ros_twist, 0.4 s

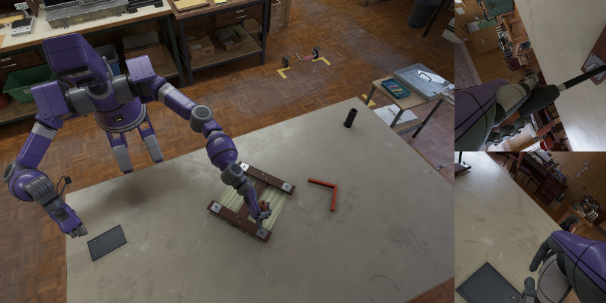R 559 -210 172, 0 0 -100, 94 35 0, 4, tips 18 33 106, 18 61 108, 6 43 74, -10 40 66. L 796 482 183, 47 82 -33, -85 52 9, 0, tips 65 -96 79, 21 -30 71, 5 -25 64, -11 -25 57. Base. Camera 1136 202 1119, -58 19 -79, 37 93 -5

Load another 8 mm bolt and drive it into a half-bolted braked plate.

right_twist: {linear: {x: 0.000, y: 0.000, z: 0.000}, angular: {x: 0.00, y: 0.00, z: 0.00}}
right_gripper: {position: 0.004}
right_thumb: {thumb_x: 0.000, thumb_y: 0.000, thumb_z: 0.000}
right_index: {index_x: 0.000, index_y: 0.000, index_z: 0.000}
right_middle: {middle_x: 0.000, middle_y: 0.000, middle_z: 0.000}
right_ring: {ring_x: 0.000, ring_y: 0.000, ring_z: 0.000}
left_twist: {linear: {x: 0.000, y: 0.000, z: 0.005}, angular: {x: 0.00, y: 0.00, z: 0.00}}
left_gripper: {position: 0.000}
left_thumb: {thumb_x: 0.000, thumb_y: 0.000, thumb_z: 0.000}
left_index: {index_x: 0.000, index_y: 0.000, index_z: 0.000}
left_middle: {middle_x: 0.000, middle_y: 0.000, middle_z: 0.000}
left_ring: {ring_x: 0.000, ring_y: 0.000, ring_z: 0.000}
cmd_vel: {linear: {x: 0.000, y: 0.000}, angular: {z: 0.000}}
